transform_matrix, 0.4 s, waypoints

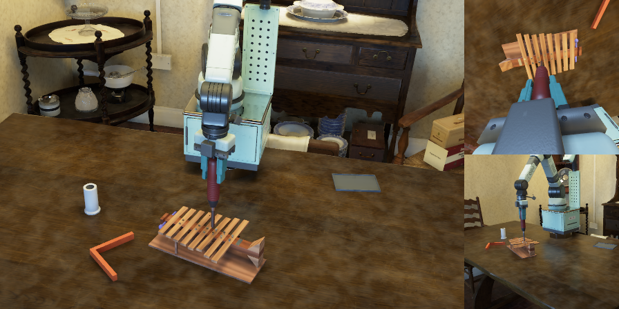R 436 55 241, 3 0 -100, -25 -97 -1, 32. Camera 1684 339 1072, -84 -16 -51, -21 98 4
matrix: 0.968 -0.248 0.030 0.436 -0.248 -0.969 -0.002 0.055 0.030 -0.006 -1.000 0.241; gripper: 0.032

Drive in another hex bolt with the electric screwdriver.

matrix: 0.968 -0.248 0.030 0.428 -0.248 -0.969 -0.002 0.067 0.030 -0.006 -1.000 0.237; gripper: 0.000
